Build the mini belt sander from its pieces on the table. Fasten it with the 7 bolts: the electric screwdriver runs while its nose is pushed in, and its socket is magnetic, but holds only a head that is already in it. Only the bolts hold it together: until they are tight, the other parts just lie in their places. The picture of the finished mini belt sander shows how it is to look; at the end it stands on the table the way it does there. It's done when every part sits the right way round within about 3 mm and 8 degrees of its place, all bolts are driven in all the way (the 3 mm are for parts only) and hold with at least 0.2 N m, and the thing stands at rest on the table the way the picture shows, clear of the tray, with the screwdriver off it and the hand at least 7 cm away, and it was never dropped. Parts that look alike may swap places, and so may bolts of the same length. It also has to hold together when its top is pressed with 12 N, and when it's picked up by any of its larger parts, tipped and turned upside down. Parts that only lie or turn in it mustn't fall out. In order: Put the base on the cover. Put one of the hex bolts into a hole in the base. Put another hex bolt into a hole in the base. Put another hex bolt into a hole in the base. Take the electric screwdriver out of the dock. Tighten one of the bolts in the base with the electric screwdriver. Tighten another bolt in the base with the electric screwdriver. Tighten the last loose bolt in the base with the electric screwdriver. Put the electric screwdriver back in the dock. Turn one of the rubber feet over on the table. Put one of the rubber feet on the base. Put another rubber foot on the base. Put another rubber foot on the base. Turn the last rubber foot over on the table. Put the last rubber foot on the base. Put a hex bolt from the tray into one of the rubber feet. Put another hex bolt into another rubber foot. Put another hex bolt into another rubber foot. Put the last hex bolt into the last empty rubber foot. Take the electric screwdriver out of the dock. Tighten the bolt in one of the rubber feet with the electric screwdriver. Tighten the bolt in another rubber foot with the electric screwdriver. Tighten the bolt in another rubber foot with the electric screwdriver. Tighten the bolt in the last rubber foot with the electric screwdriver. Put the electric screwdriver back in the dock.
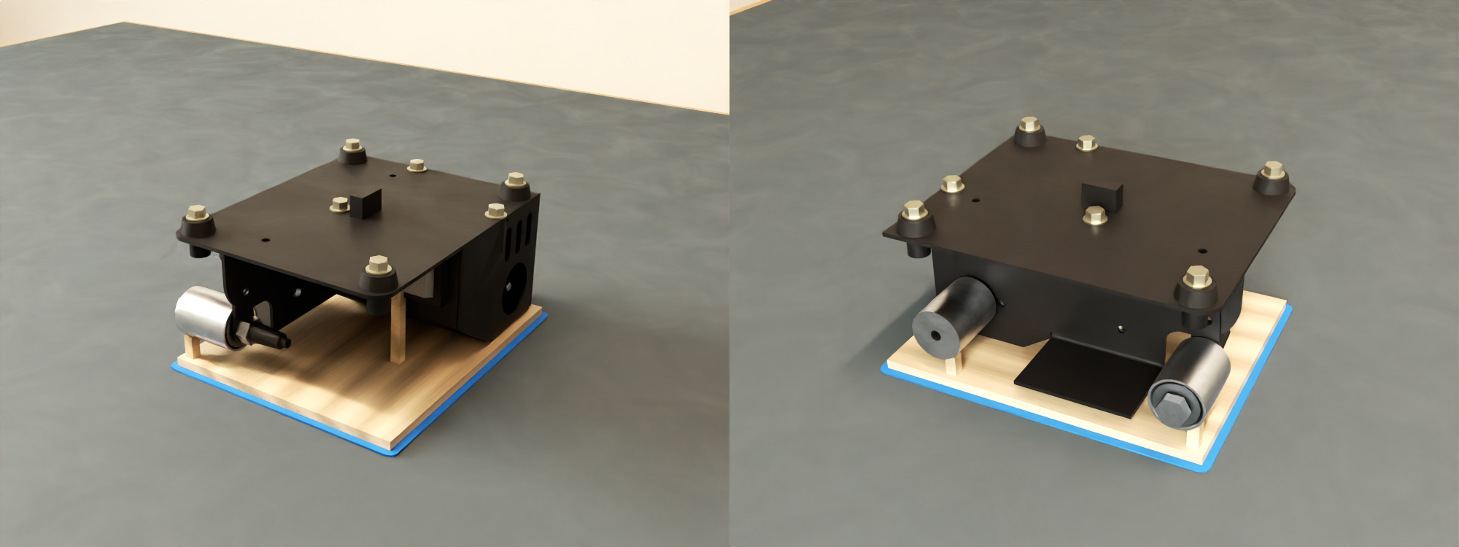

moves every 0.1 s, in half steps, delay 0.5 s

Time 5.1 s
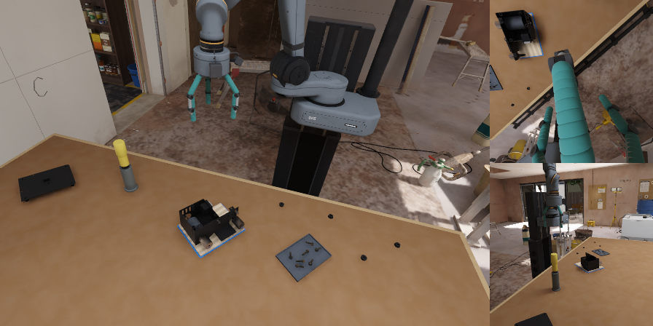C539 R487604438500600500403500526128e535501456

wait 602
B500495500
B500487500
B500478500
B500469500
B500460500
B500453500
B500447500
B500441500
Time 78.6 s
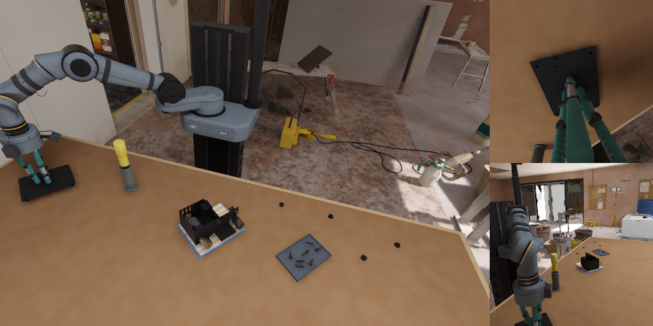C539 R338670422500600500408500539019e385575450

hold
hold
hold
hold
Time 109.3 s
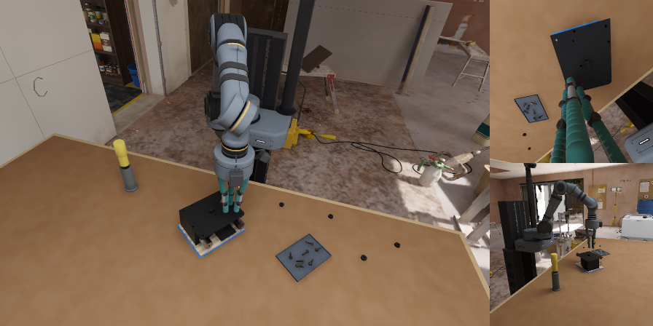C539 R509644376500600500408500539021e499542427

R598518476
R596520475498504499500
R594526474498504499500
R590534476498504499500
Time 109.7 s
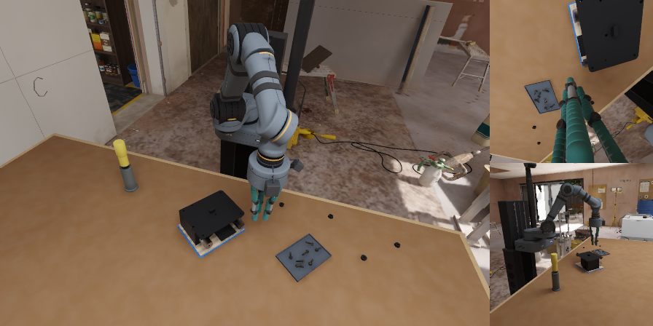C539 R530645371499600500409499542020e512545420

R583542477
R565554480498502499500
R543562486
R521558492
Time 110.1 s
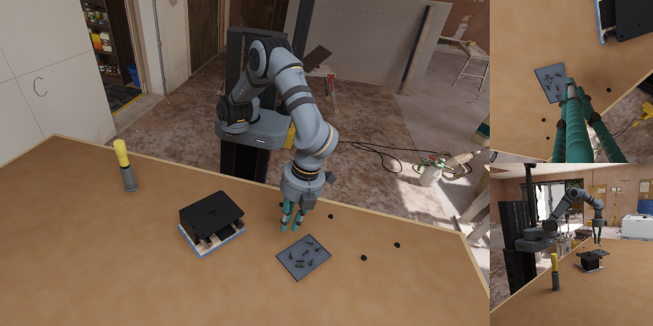C539 R550649365499600500411499545020e526551413

R507548495
R501532498
R499520502
hold
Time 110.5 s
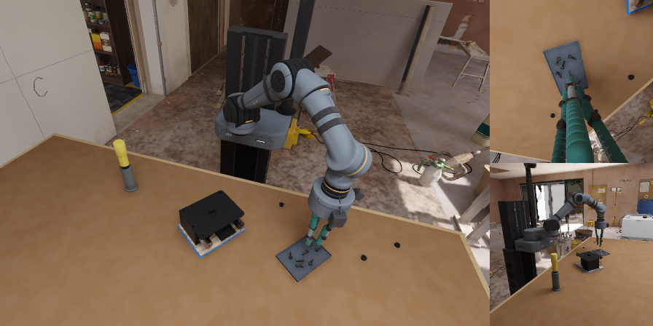C539 R568658361499600501412499547020e540560406

hold
hold
hold
hold
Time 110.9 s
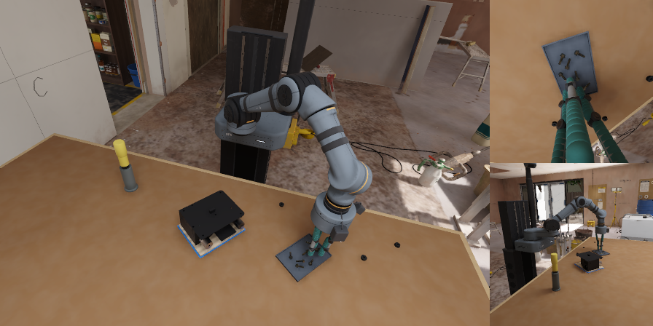C539 R571669360499600500412499547020e543566403

hold
hold
hold
hold
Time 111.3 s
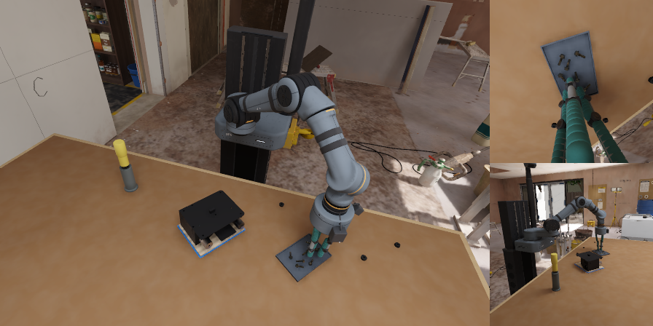C539 R571670360500600500412500547020e543566403

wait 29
R498502499
R498506499
R497510501
R499512502
R502512501
hold
R500504500
R499502502
R500502504
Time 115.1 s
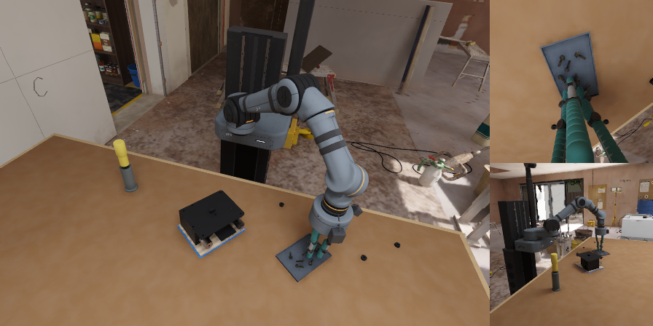C539 R570671360500600500412500547021e543567402

R502502508
R506500510
R510500511
R512500507
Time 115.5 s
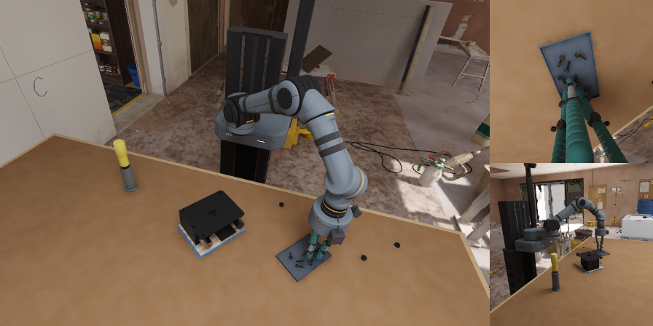C539 R570673360500600500412500547020e544568402

R507500504
hold
R500500500
hold
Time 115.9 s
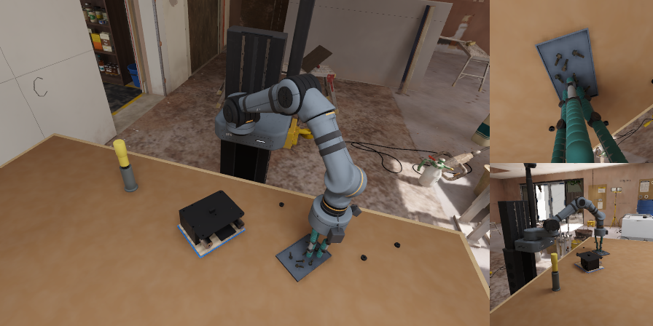C539 R571673362500600500412500547020e544567403

hold
hold
hold
hold
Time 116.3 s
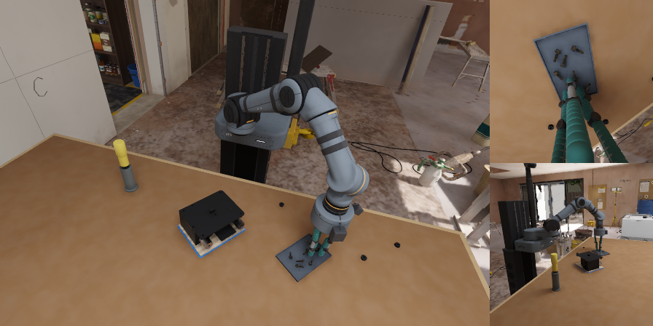C539 R573673362500600500412500547020e545567403

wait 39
R500500500500500500489
hold
hold
hold
hold
hold
hold
hold
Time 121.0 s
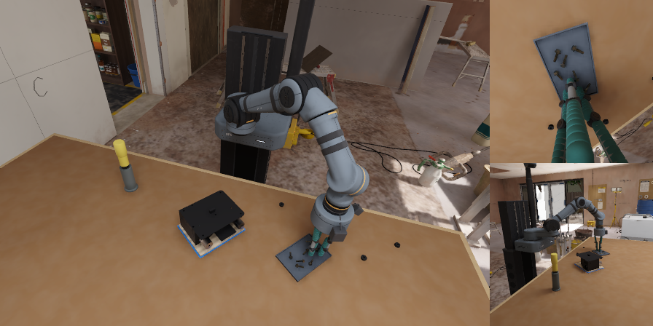C539 R573673362500600500412500547015e545567403

hold
hold
hold
hold
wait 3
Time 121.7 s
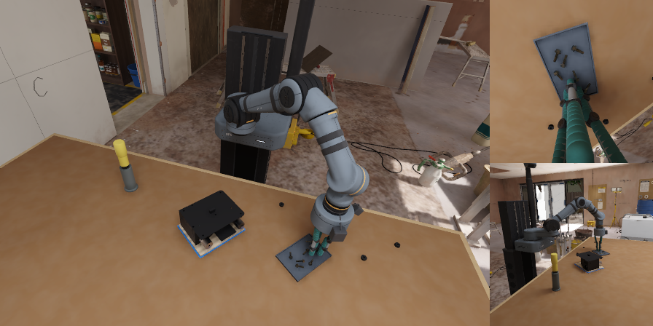C539 R573673362500600500412500547015e545567403

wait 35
R500492500
R499478502
R499456502
R496438502501502503500
R478426506498502511500
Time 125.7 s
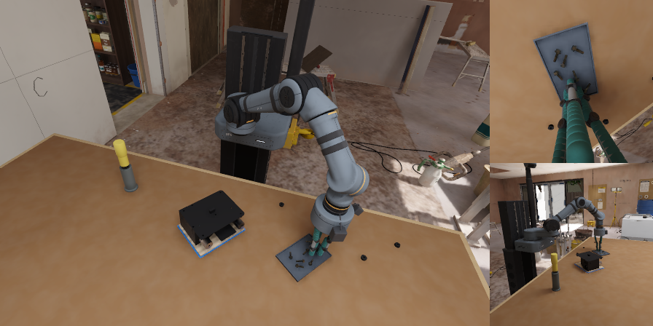C539 R573673362500600500412500547015e545567403

R454422510493502519500
R434430514490504524500
R423446517489506531500
R417458519488506532500
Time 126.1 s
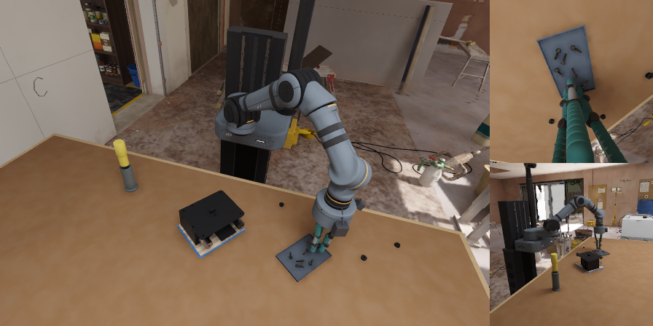C539 R572666363500600499412500547015e544564405

R417466519487504534500
R414472519487504534500
R416476520485506533500
R415478522484506535500
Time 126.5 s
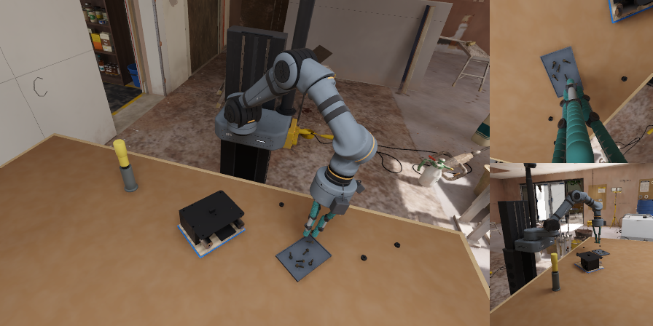C539 R562651365487599494414492550015e541555412

R416480525484506535500
R419484524485504533500
R417486523485504533500
R415486522485504533500
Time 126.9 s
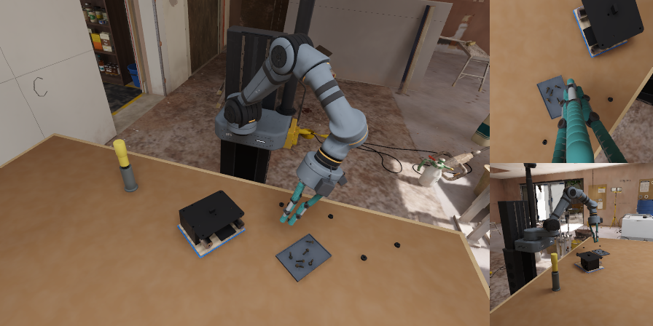C539 R544644369464592485419477554015e538548420

R417488523483506534500
R419490524483504534500
R419492524484504532500
R416496525484504532500
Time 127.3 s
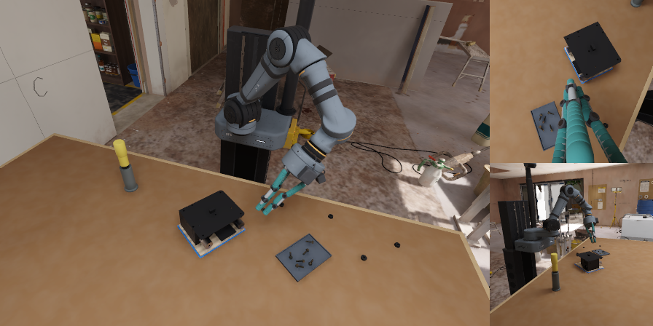C539 R527640374444579477427466560015e537545425

R417500523484504532500
R418502521482502531500
R419506520483502529500
R424512518484502528500e517566471
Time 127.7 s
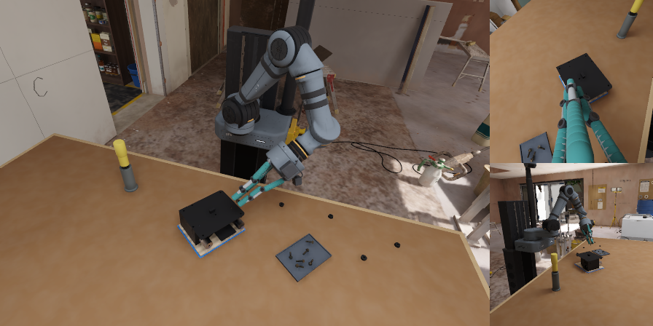C539 R507637380424558469440457568015e538546426

R433516519486502524500
R451526516489500519500e515572474
R471534511493500512500
R485532505
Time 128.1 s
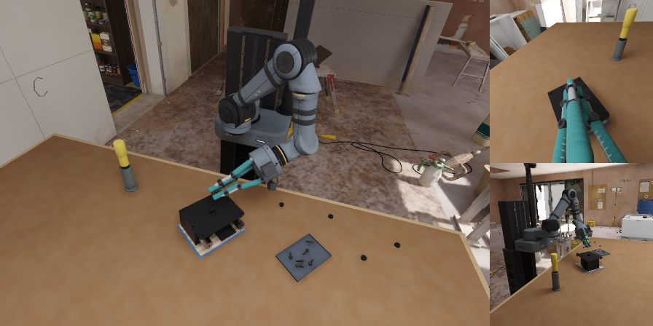C539 R492637384414537465450454574015e541552422

R495524501
R499512502
R502504501
hold
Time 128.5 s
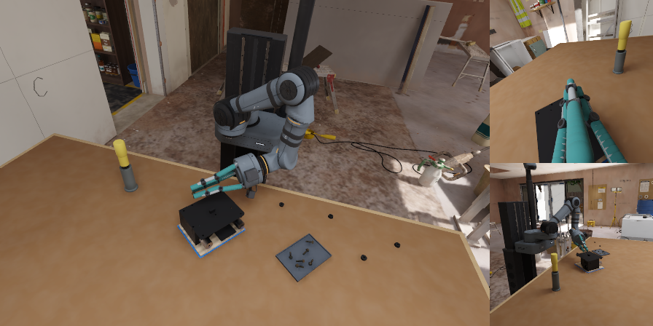C539 R479642388409519463458454578015e545567416

hold
hold
hold
hold
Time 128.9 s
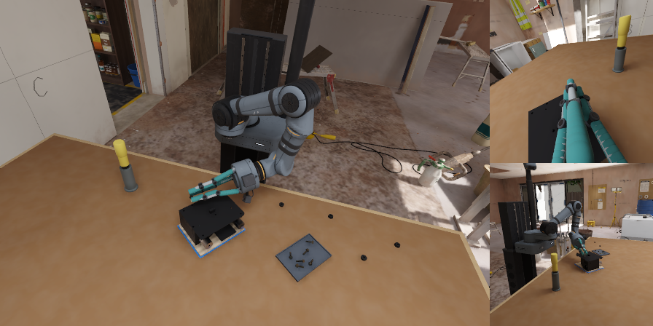C539 R478646388409518463459454579015e548574413

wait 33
R500502500
R499506502
R499508502
R499510502
R499510502
R500510500
R500508500
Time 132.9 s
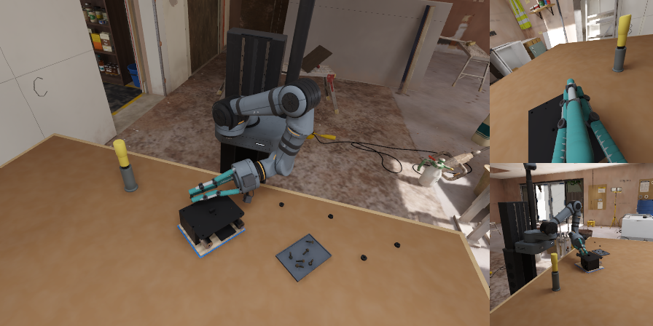C539 R478646388409518463459454579014e548574413

R500506500
R500504500
R500504500
R500504500
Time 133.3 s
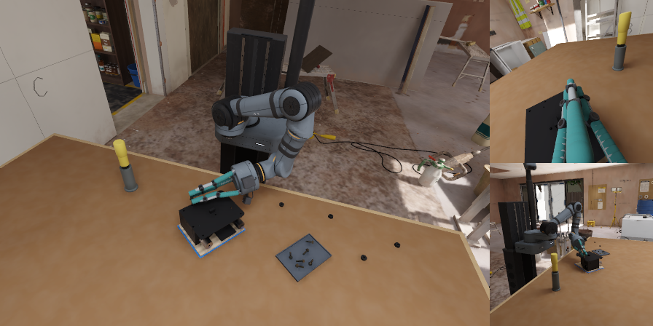C539 R478649389409518463459454579015e549577412

R500504500
hold
R500502500
R500504500
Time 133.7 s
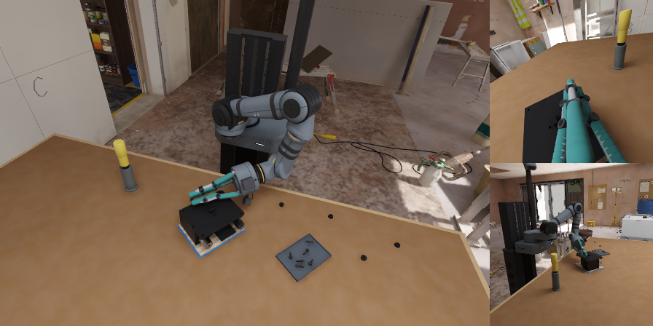C539 R478650389409518463459454579015e549578412

R500504500
R500504500
hold
R500504500
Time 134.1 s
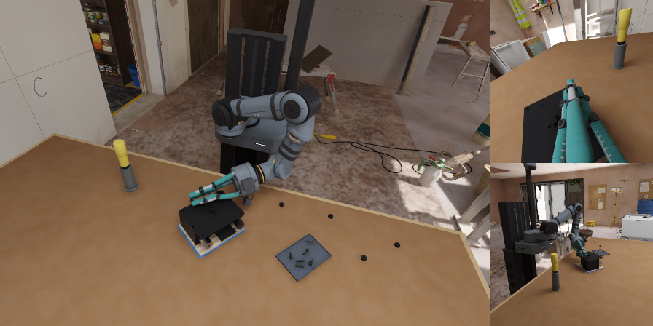C539 R478651389409518463459454579015e549578412

R500506500
R500506500
hold
hold
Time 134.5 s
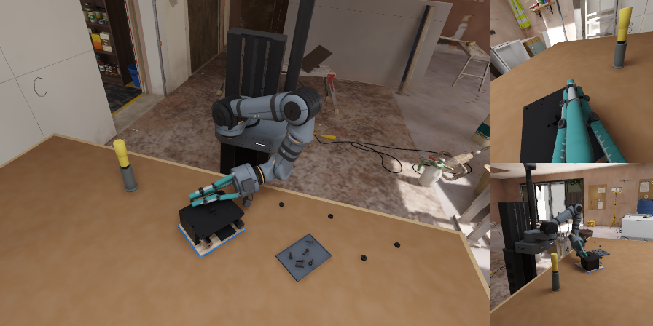C539 R478651389409518463459454579015e550579411

hold
hold
Re475500523
hold
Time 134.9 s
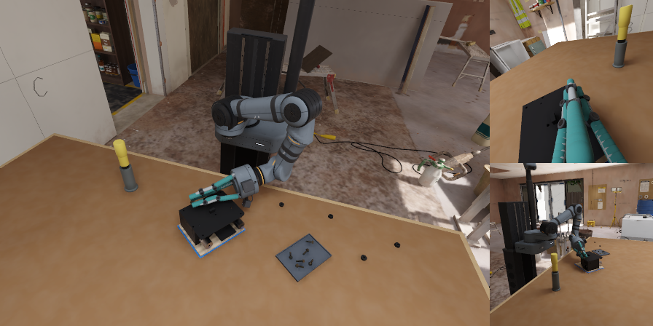C539 R478652389409518463459454579015e550580411

hold
hold
hold
hold
hold
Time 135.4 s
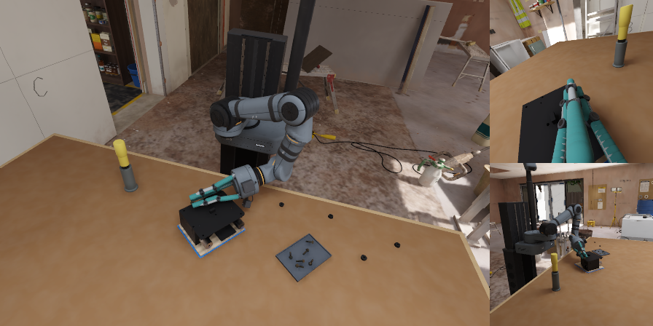C539 R478653389409518463459454579015e548580413

hold
hold
hold
hold
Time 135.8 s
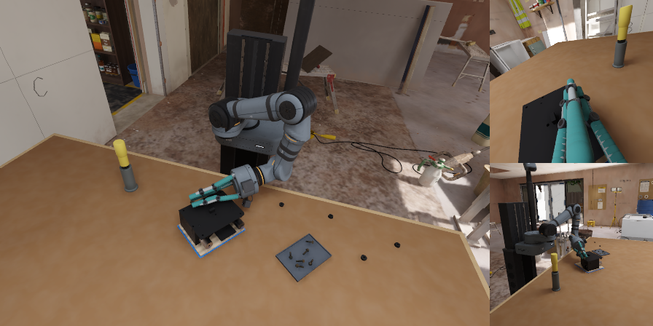C539 R478652389409518463459454579015e547580414

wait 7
R500500500500500500515
R500500500500500500505
hold
hold
hold
hold
hold
hold
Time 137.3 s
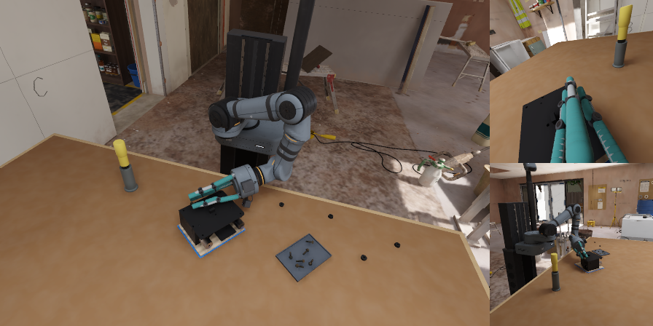C539 R478652389409518463459454579022e547580414

hold
hold
hold
hold
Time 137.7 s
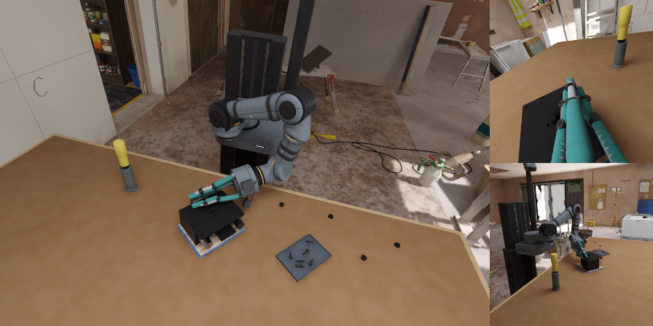C539 R478652389409518463459454579020e547580414

hold
hold
hold
hold
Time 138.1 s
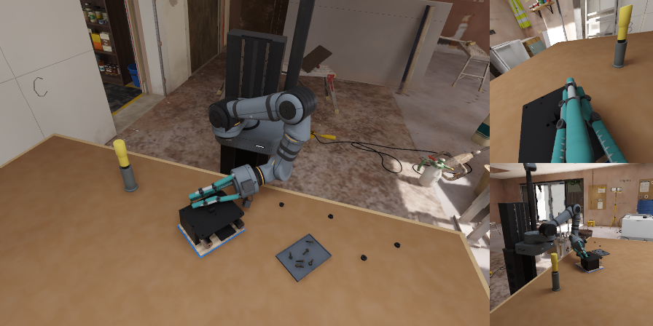C539 R478652389409518463459454579020e547580414

hold
hold
hold
hold
